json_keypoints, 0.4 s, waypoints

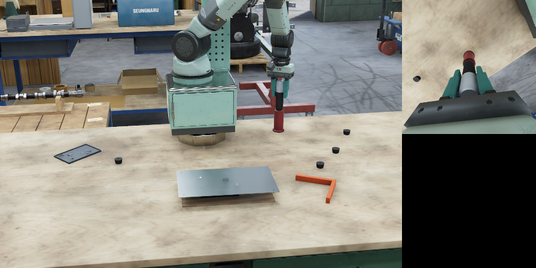R -23 320 158, 1 -1 -100, -50 -86 0, 35. Camera 2013 -197 838, -92 9 -38, 10 99 -2
{"arm": {"points": [-24.1, 321.0, 277.9, -9.3, 344.0, 157.9, -37.0, 296.2, 158.0]}}

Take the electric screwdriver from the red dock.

{"arm": {"points": [-24.2, 320.9, 276.4, -13.1, 337.7, 156.3, -33.7, 302.2, 156.4]}}
